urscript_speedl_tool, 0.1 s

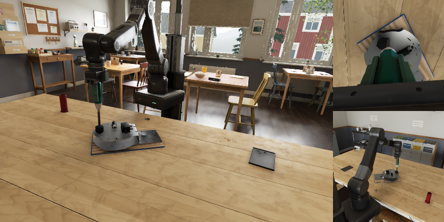R -285 255 841, -1 100 1, 15 -1 99, 31. Base. Camera 1227, 2 34 94, 100 -5 0

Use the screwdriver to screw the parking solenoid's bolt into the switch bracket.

speedl(in_tool([0.003, 0.002, 0.010, 0.00, 0.00, 0.00]), a=5)
rq_move(206)
set_base([0.000, 0.000, 0.00])
